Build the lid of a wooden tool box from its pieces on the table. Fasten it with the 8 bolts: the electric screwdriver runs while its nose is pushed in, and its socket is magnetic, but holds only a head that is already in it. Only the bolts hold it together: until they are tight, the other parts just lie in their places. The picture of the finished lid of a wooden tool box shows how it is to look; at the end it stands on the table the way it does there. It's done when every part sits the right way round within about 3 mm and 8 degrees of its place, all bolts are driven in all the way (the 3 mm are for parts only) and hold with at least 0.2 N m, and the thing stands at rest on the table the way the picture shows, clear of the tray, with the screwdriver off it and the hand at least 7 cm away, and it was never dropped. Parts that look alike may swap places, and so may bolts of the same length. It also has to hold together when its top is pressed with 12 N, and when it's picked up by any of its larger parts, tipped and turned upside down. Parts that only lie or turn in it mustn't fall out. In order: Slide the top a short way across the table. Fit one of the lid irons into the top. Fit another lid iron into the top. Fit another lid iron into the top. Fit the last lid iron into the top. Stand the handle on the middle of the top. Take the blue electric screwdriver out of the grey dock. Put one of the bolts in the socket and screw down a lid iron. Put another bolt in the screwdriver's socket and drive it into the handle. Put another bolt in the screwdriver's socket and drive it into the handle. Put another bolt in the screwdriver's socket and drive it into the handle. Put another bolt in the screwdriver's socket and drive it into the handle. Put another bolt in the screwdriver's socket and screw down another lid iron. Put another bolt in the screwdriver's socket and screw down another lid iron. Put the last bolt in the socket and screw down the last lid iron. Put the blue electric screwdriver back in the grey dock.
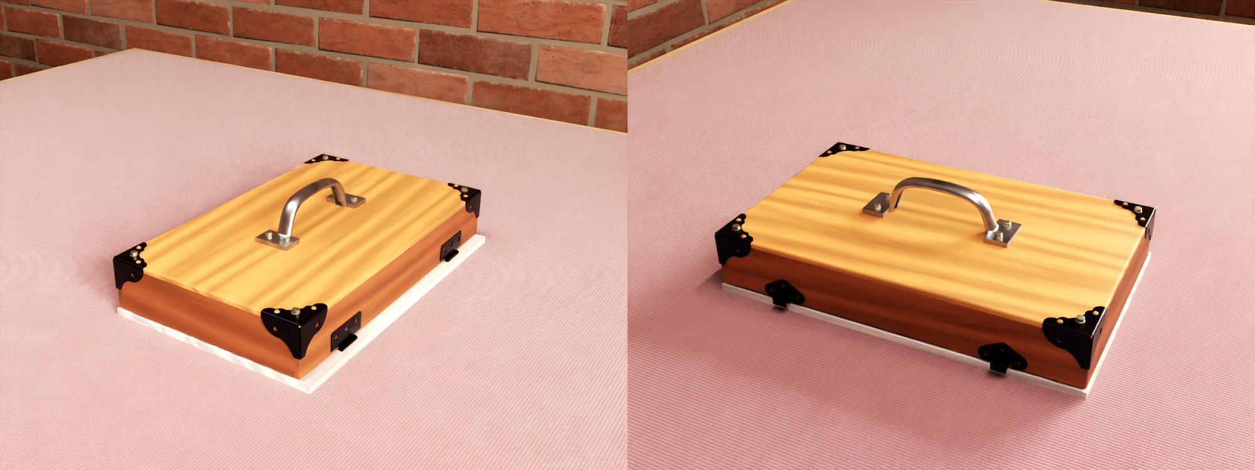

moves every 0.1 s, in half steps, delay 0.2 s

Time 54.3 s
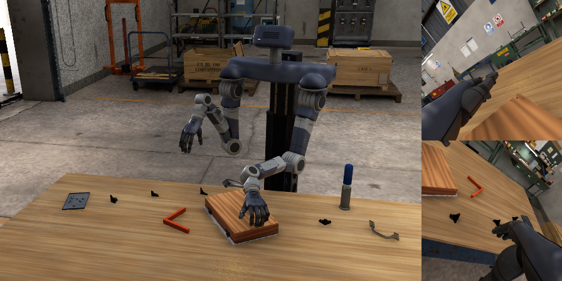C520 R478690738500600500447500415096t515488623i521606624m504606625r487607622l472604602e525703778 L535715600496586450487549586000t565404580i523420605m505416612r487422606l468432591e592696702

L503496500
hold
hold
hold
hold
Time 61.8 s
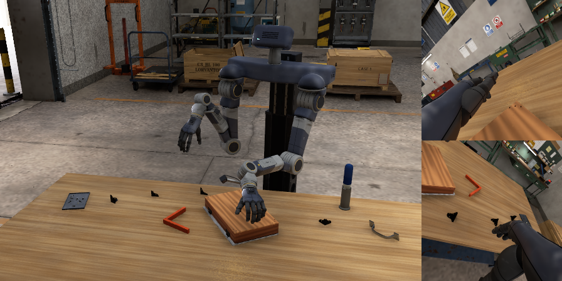C520 R473689742499600500445500417096t515488623i521606624m504606625r487607622l472604602e518703781 L526713601494586450489549586000t565404580i523420605m505416612r487422606l468432591e581696701

B527447452
B528444449
B528445449
B527448452
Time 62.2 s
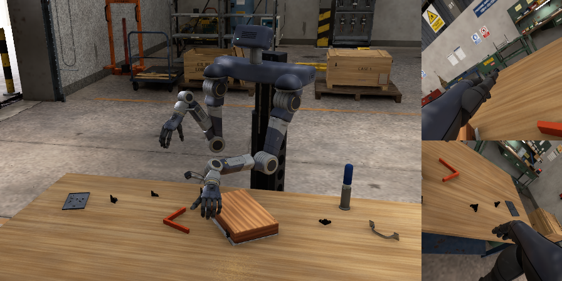C520 R445690759500600500434500425096t515488623i521606624m504606625r487607622l472604602e495703792 L478713613488586451501549587000t565404580i523420605m505416612r487422606l468432591e546696705

B524452457
B520460463
B516470472
B511481482
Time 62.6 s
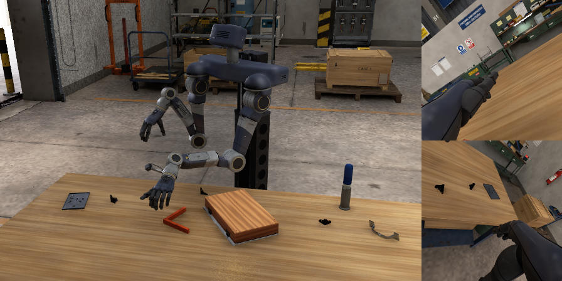C520 R419690781500600500424500435096t515488623i521606624m504606625r487607622l472604602e475703806 L433713632481586453513549586000t565404580i523420605m505416612r487422606l468432591e515696712

hold
hold
hold
hold
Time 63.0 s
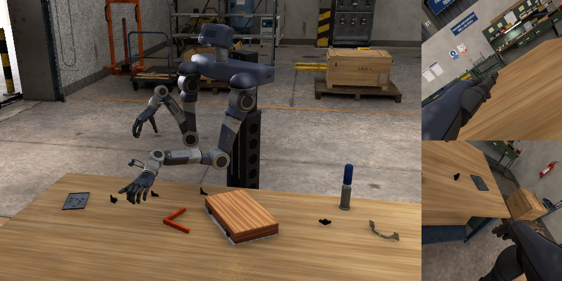C520 R412690789500600500421500438096t515488623i521606624m504606625r487607622l472604602e471703809 L419713639479586454517549585000t565404580i523420605m505416612r487422606l468432591e508696715

hold
hold
hold
hold
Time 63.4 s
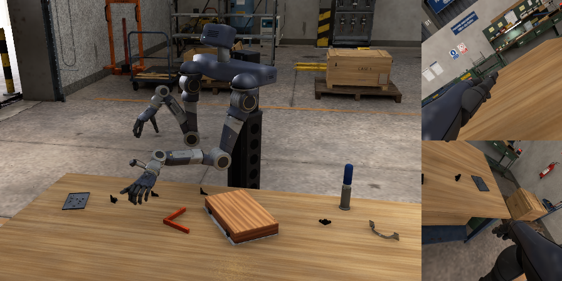C520 R413690789500600500421500438096t515488623i521606624m504606625r487607622l472604602e471703809 L420713639479586454517549585000t565404580i523420605m505416612r487422606l468432591e508696715

hold
hold
hold
Li500500501
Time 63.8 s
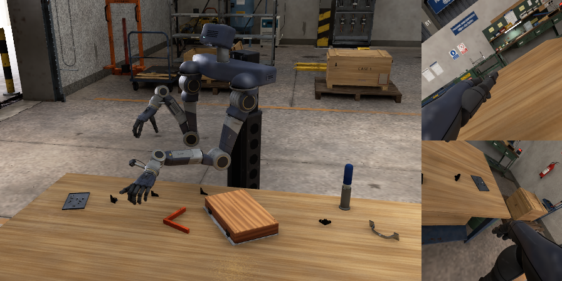C520 R413690789500600500421500438096t515488623i521606624m504606625r487607622l472604602e471703809 L420713639479586454517549585000t565404580i523420605m505416612r487422606l468432591e508696715

Lt508511507i499497507m500505498r500501500
Lt511540525i497489516m499516494r500509497l501504499
Lt492571540i494480517m500534477r502527484l503514494
Lt454590536i494482511m501532471r503533471l508526481
Lt443572520i495491504m501521475r502526468l508524474
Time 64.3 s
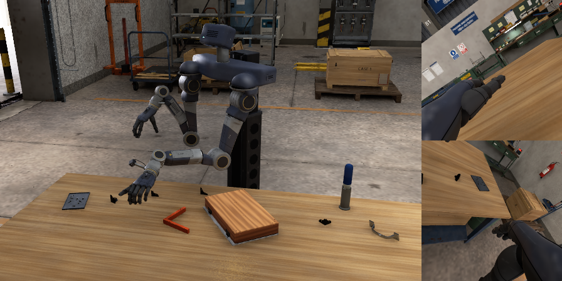C520 R413690789500600500421500438096t515488623i521606624m504606625r487607622l472604602e471703809 L420713638479586454517549585004t574439604i520407621m505434604r488433601l470437589e508696715

Lt460541504i498498501r501512479l508514477
Lt481517497i499498500m501502494r501503491l505504487
Lt492506498m501502495r500501495
Ll501500498
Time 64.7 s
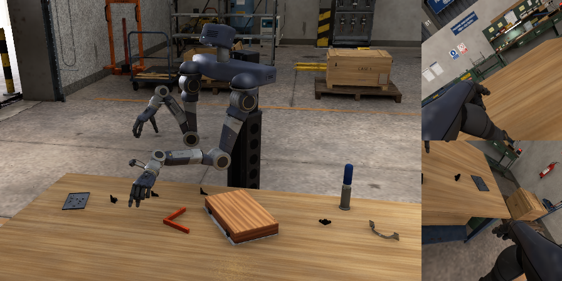C520 R413690789500600500421500438096t515488623i521606624m504606625r487607622l472604602e471703809 L420713639479586454517549585069t520509624i516396624m506454578r490459570l478461562e508696715

Li500498499r500501497
hold
L501498501t500494502i500502501
L492498512504504498500t500485501i500510500
L482496524508508497500t500485500i500511500
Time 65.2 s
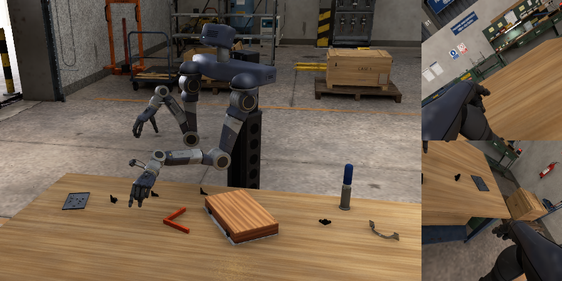C520 R413690789500600500421500438096t515488623i521606624m504606625r487607622l472604602e471703809 L420713639479586454517549585070t515512623i515398625m507456575r490460566l478461560e508696715

L469494534511512494500t500489498i500511496
L459492543515516492500t500493494i500511487
L452494554518520489500t500490487i500512483
L447494560519522488500t501490485i501510487
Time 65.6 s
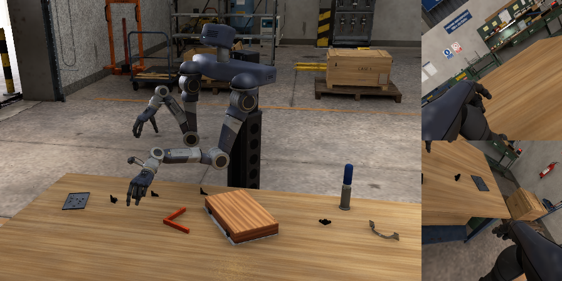C520 R413690789500600500421500438096t515488623i521606624m504606625r487607622l472604602e471703809 L414713644479590462525543587047t515496623i515412623m507456575r490460566l478461560e504694714

L443494564520524486500t501489488i501510494
L441494563522524485500t501488494i501510499
L443494561520524483500i502512500
L447492560516522485500t501490499i501505500
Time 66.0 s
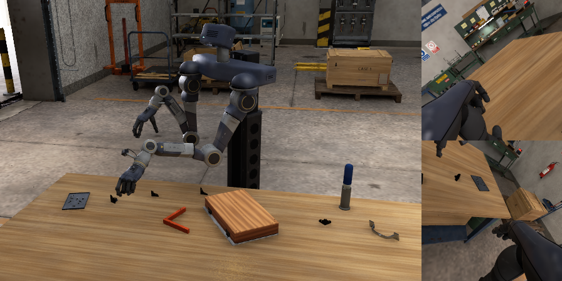C520 R413690789500600500421500438096t515488623i521606624m504606625r487607622l472604602e471703809 L402712658484596479543526586026t516483608i516427608m507456575r490460566l478461560e494688714

L453492552515520486500i501505500
L460492545513516488500t501495500
L467492537511514491500t500501500i500502499
L472494531508512491500t500498498i501509496m500500498r500500498l501500498
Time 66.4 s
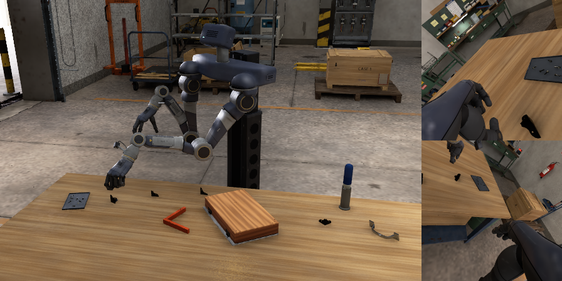C520 R413690789500600500421500438096t515488623i521606624m504606625r487607622l472604602e471703809 L391711671493599493558510581011t517471607i518435608m507456575r490460566l478461560e484680714

L479496524507510493500t501489494i503515492m500500497r500500497l501500497
L484496518505506494500t501486493i503515492m500500497
L492498512503504497500t500502502i499493503m500500501r500500501l500500501
L499498504t499506504
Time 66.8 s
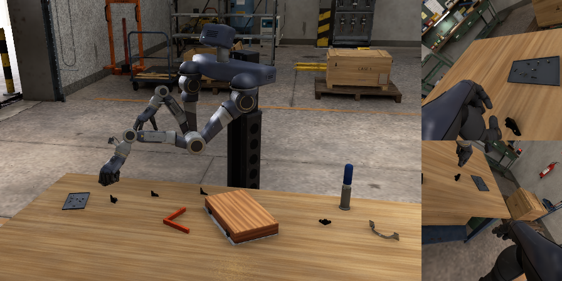C520 R413690789500600500421500438096t515488623i521606624m504606625r487607622l472604602e471703809 L385710677499600499565501576000t518465603i520447603m507456572r490460564l479461558e478673714

hold
hold
Li499499501
hold
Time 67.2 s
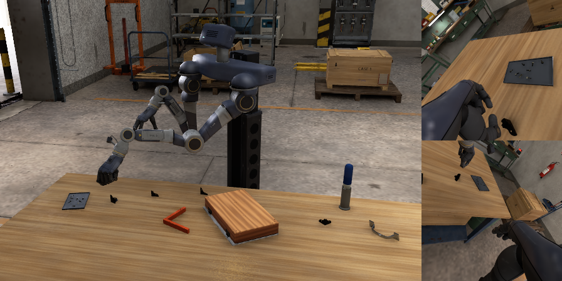C520 R413690789500600500421500438096t515488623i521606624m504606625r487607622l472604602e471703809 L384710678500600500566500575006t517468606i519438607m507456574r490460566l478461559e478673714

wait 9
L503502500
L507518498500498500500
L510536495
L511548494501496501500
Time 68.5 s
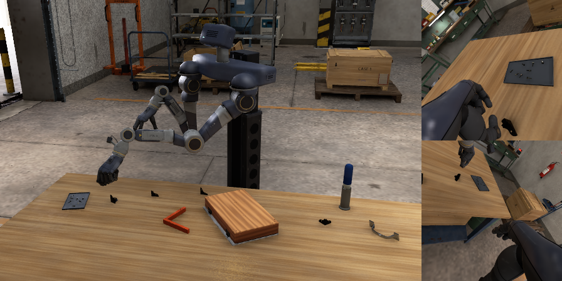C520 R413690789500600500421500438096t515488623i521606624m504606625r487607622l472604602e471703809 L384711678500600500566500575007t517468606i518437608m507456574r490460566l478461559e478673714

L512554495
L511548497
L507540498
L503530500
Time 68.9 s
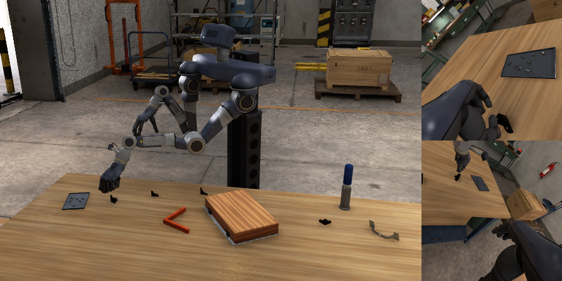C520 R413690789500600500421500438096t515488623i521606624m504606625r487607622l472604602e471703809 L386722677500600501564500577007t517468606i518437608m507456574r490460566l478461559e481676714

L501522501
L501510501
hold
L503498500
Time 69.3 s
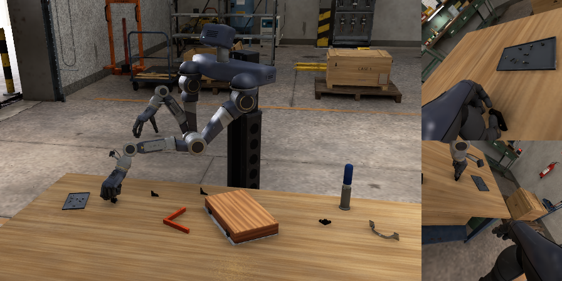C520 R413690789500600500421500438096t515488623i521606624m504606625r487607622l472604602e471703809 L386728677500600501564499577007t517468606i518437608m507456574r490460566l478461559e481676714

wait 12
Lt500498501i500503500
Lt500495501i501505500
Lt500496500i501505500
Lt500497500i501506500
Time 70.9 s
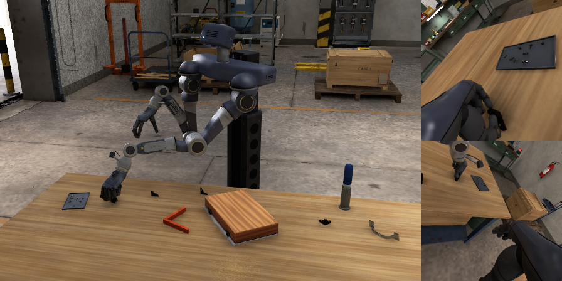C520 R413690789500600500421500438096t515488623i521606624m504606625r487607622l472604602e471703809 L386728677500600500564500577004t517467607i518439608m507456574r490460566l478461559e481676714

Li500505500
Lt500499500i500505500
Lt500498500i500505500
Lt500497499
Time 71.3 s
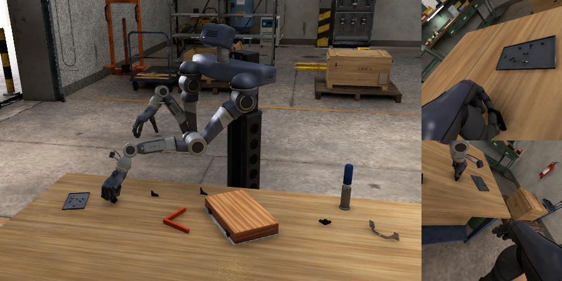C520 R413690789500600500421500438096t515488623i521606624m504606625r487607622l472604602e471703809 L386728677500600500564500577000t517463607i519446608m507456574r490460566l478461559e481676714

Lt500496500i500502499
Lt500500499
Lt501499498i501504497m500500499r500500499l501500499
Lt501499498m500500497r500500497l501500498
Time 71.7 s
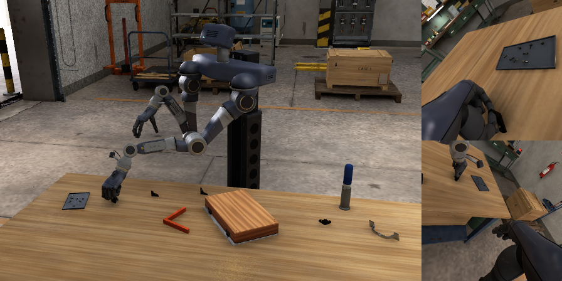C520 R413690789500600500421500438096t515488623i521606624m504606625r487607622l472604602e471703809 L386728677500600500564500577000t517461607i519448608m507456574r490460566l478461559e481676714

Ll501500497
Lt500497499m500500497r500500497
Li500502499m500500497r500500497l500500498
Lm500500497l500499498
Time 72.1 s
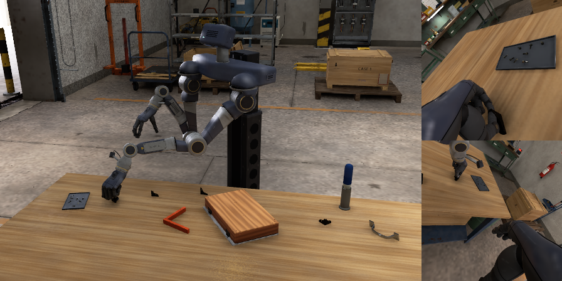C520 R413690789500600500421500438096t515488623i521606624m504606625r487607622l472604602e471703809 L386728677500600500564500577000t518462606i519450607m507456571r490460563l479461556e481676714

Lm500500497r500499498
Lr500499498l500499499
Ll500499499
Lr500499499
Lr500499499
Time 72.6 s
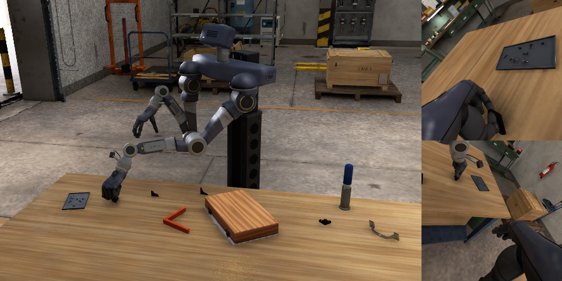C520 R413690789500600500421500438096t515488623i521606624m504606625r487607622l472604602e471703809 L386728677500600500564500577000t518462606i519450608m507456567r490458559l478459554e481676714

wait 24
L503494500
L503478500
L506464500500498500500
L521462489500494500500
L540466476500490500500
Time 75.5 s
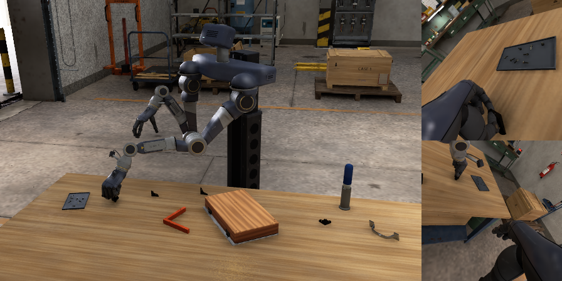C520 R413690789500600500421500438096t515488623i521606624m504606625r487607622l472604602e471703809 L386725677500600500564500577000t518462606i519450608m507456567r490458559l478459554e481677714

L563474462500486500500
L579482453500482500500
L586486446500480500500
L586486446501480499500
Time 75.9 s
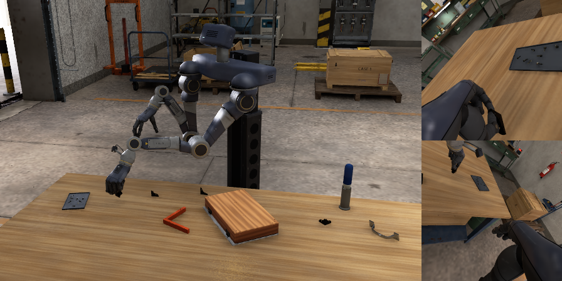C520 R413690789500600500421500438096t515488623i521606624m504606625r487607622l472604602e471703809 L396719671499600500557500582000t517462606i519450608m507456567r490458559l478459554e488683713

L588486447500480497500
L586486448499480499500
L586484448500478500500
L586484448501478499500
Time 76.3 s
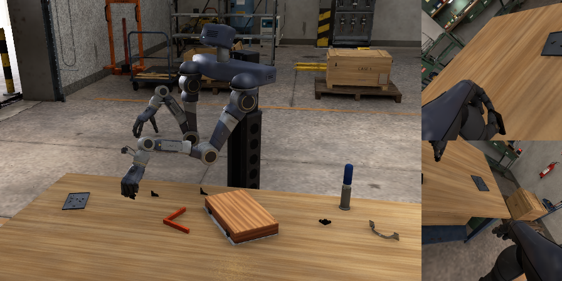C520 R413690789500600500421500438096t515488623i521606624m504606625r487607622l472604602e471703809 L415716659500600500544500590000t517462606i519450608m507456567r490458559l478459554e497690712

L586484448500480497500
L586484448499480499500
L588484447500480500500
L588486447500480500500
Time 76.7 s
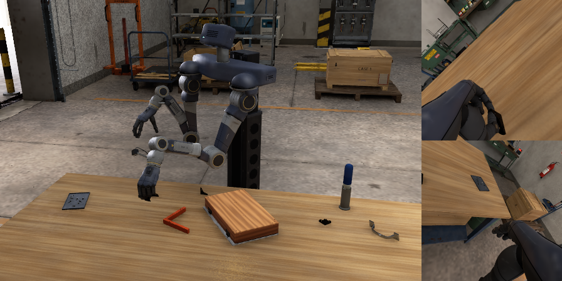C520 R413690789500600500421500438096t515488623i521606624m504606625r487607622l472604602e471703809 L433713648500600500529500596000t517462606i519450608m507456567r490458559l478459554e504693711

L586486448500478500500
L585484450500478500500
L586482448500480497500
L586482448500480497500
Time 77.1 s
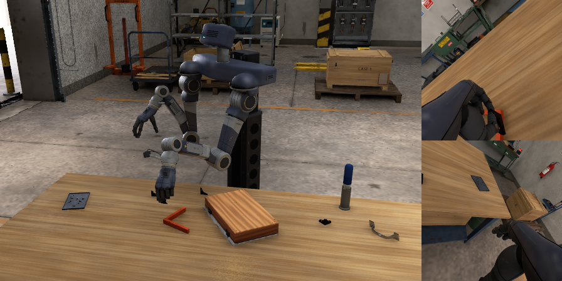C520 R413690789500600500421500438096t515488623i521606624m504606625r487607622l472604602e471703809 L452709636499600500514500599000t517461606i519450608m507456567r490458559l478459554e508695710

L586482448500480500500
L585484447500480500500t501497499
L585484447500480500500
L585482447499480499500
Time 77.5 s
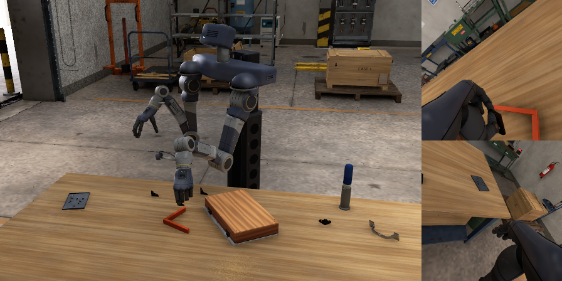C520 R413690788500600500421500438096t515488623i521606624m504606625r487607622l472604602e471703809 L471706625500600500499500600000t517461606i519450608m507456567r490458559l478459554e510694706

L586482448499478499500
L585484450500480500500
L581486451500480500500
L575488455499482499500
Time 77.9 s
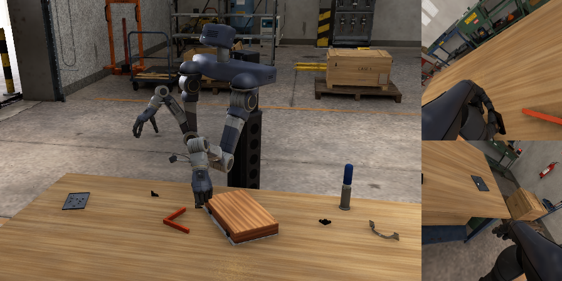C520 R413690788500600500421500438096t515488623i521606624m504606625r487607622l472604602e471703809 L490703613500600500483500598000t518461606i519449608m507456567r490458559l478459554e511692700

L567488461499484499500
L560488465500486500500
L551488470499488501500
L543490476497490500500
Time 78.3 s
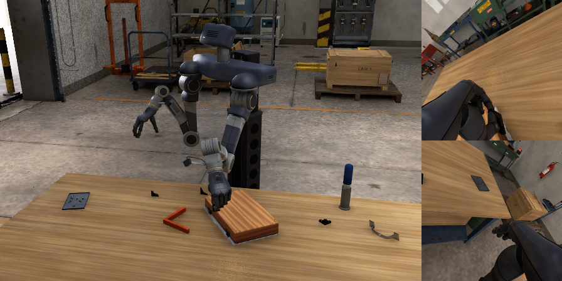C520 R413690788500600500421500438096t515488623i521606624m504606625r487607622l472604602e471703809 L505700603500600501470499595000t518461606i519449608m507456567r490458559l478459554e512689693

L532494483499492499500
L523494489500494500500
L512496495
L506498500
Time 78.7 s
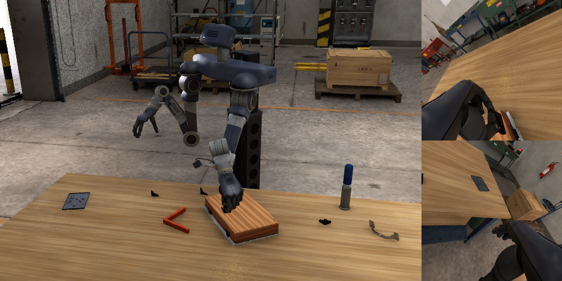C520 R413689788500600500421500438096t515488623i521606624m504606625r487607622l472604602e471703809 L514699598500600500464500593000t518461606i519449608m507456567r490458559l478459554e513687689

hold
hold
hold
hold
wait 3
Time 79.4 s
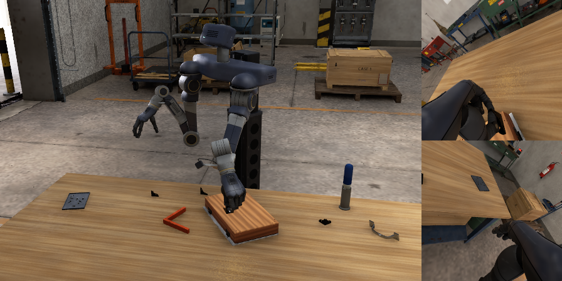C520 R413690788500600500421500438096t515488623i521606624m504606625r487607622l472604602e471703809 L515698598500600500463500593000t518461606i519449608m507456567r490458559l478459554e513687689

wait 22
L496508502
L489520498
L484532494500498500500
L481540494
L483544495
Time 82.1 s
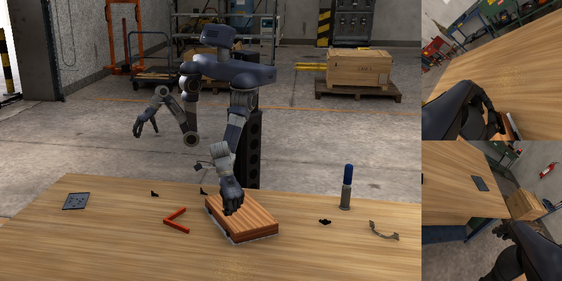C520 R413690788500600500421500438096t515488623i521606624m504606625r487607622l472604602e471703809 L513703597500600500462500593000t518461606i519449608m507456567r490458559l478459554e513688690

L490546496
L497542500
L500536503
L503530503
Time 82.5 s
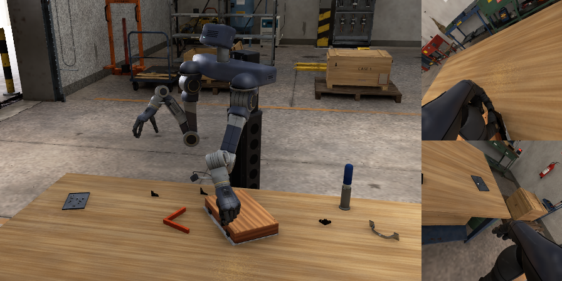C520 R413690788500600500421500438096t515488623i521606624m504606625r487607622l472604602e471703809 L510713596500600500462499593000t518461606i519449608m507456567r490458559l478459554e514689692

L507528504
L517518508
L529506513
L536498516
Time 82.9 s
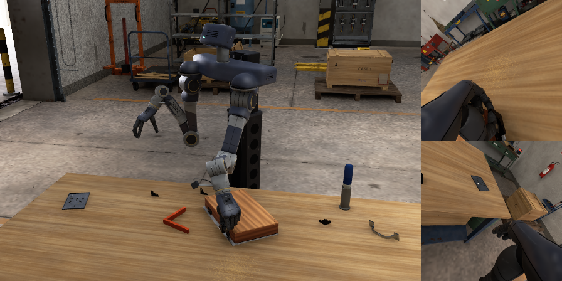C520 R413690788500600500421500438096t515488623i521606624m504606625r487607622l472604602e471703809 L512719596500600500462500593000t518461606i519449608m507456567r490458559l478459554e515691695

L536496516
L536498516
L535498515
L535500515
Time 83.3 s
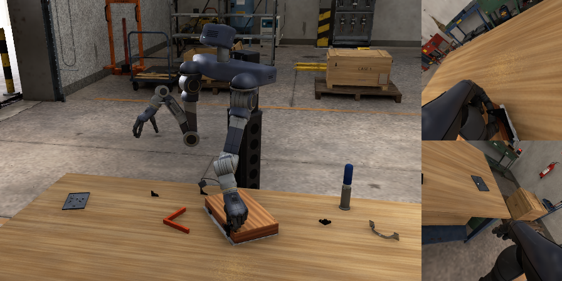C520 R413690788500600500421500438096t515488623i521606624m504606625r487607622l472604602e471703809 L519719599500600500462500593000t518461606i519449608m507456567r490458559l478459554e518694698

L535500515t500497499
L532500515
L526498513
L516498509
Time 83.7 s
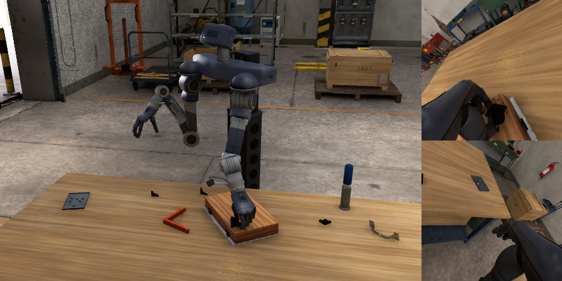C520 R413690788500600500421500438096t515488623i521606624m504606625r487607622l472604602e471703809 L527719602500600500462500593000t518461606i519449608m507456567r490458559l478459554e520695700

hold
L501498501
hold
hold
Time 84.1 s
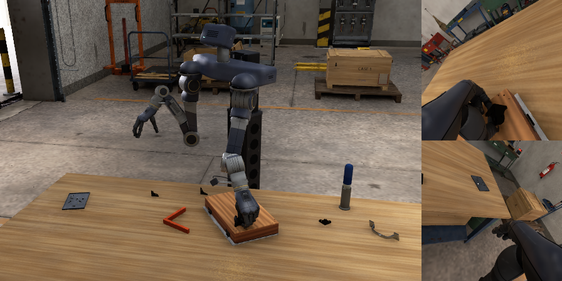C520 R413690788500600500421500438096t515488623i521606624m504606625r487607622l472604602e471703809 L529719603500600500462500593000t518461606i519449608m507456567r490458559l478459554e521696701

hold
Lt500498499
Lt500499500i500501500
Lt500501500i500499500
Lt500502500i500498500
Lt500504500i500497500
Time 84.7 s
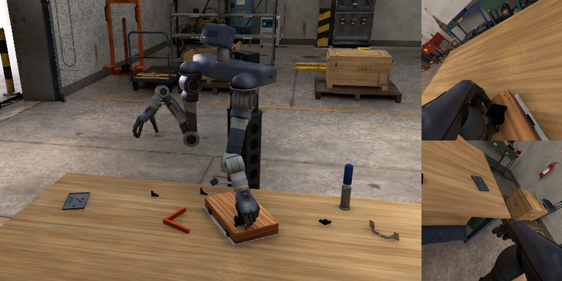C520 R413690788500600500421500438096t515488623i521606624m504606625r487607622l472604602e471703809 L529719603500600500462500593000t518461606i519449608m507456567r490458559l478459554e521696701

Lt500505500i499496500
Lt499510500i498488500m500500503r500500502l500500502
Lm500501505l500500503
Lt500506500m499500505
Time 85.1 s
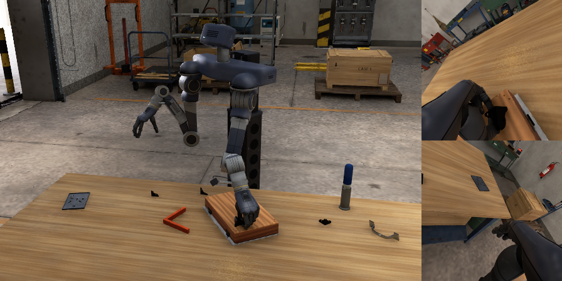C520 R413690788500600500421500438096t515488623i521606624m504606625r487607622l472604602e471703809 L529719603500600500462500593000t518465606i519445608m507456567r490458559l478459554e521696701

Lm499500504r500500502
Lt500504501i500496500l500500502
L504498504t499508501i499491500m500500502r500500502
L507498507t499502500i499496500r500500502
